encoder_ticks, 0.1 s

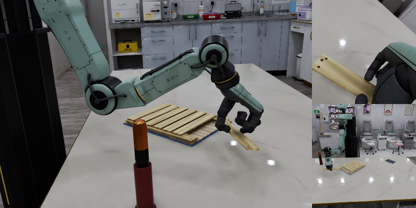R joints -11 17 102 13 -96 -21, 583 162 66, -19 -9 -98, 78 60 -20, 17, tips 22 31 129, 23 81 130, 8 54 76, -14 52 68. Torso joints 608. Base. Camera 798 -665 445, -47 82 -32, 87 48 -5
1918,2239,3208,2193,952,1809,17,22,31,129,23,81,130,8,54,76,-14,52,68,608,0,0,2048

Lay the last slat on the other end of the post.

1870,2222,3237,2136,942,1933,2,23,38,127,24,74,128,8,54,77,-14,52,68,608,0,0,2048
